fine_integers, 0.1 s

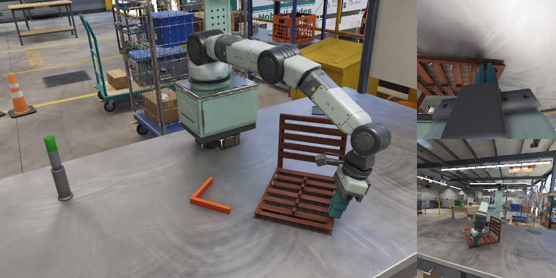R 630 2 43, -15 -23 -96, 85 -53 0, 6. Camera 1164 -625 656, -80 40 -44, 47 88 -6
62955,216,4314,26093,14502,-3707,615

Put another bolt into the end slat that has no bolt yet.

62806,-61,4214,26096,14495,-3716,329
